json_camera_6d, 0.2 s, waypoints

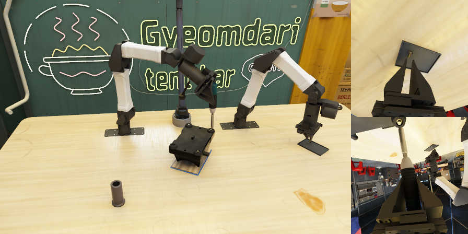R 156 -65 1149, 78 62 0, 36 -45 82, 31. L 631 96 1301, 5 89 46, 72 29 -64, 14. Camera 761, 1 -87 -49
{"right": {"position": [0.156, -0.065, 1.149], "rotation": [-0.511, 0.635, 0.579, 0.359, -0.455, 0.815], "gripper": 0.031}, "left": {"position": [0.631, 0.096, 1.301], "rotation": [0.696, -0.355, 0.624, 0.717, 0.288, -0.635], "gripper": 0.014}}

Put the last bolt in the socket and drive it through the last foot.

{"right": {"position": [0.156, -0.065, 1.148], "rotation": [-0.511, 0.635, 0.580, 0.359, -0.455, 0.815], "gripper": 0.021}, "left": {"position": [0.631, 0.096, 1.300], "rotation": [0.716, -0.347, 0.605, 0.696, 0.297, -0.654], "gripper": 0.014}}
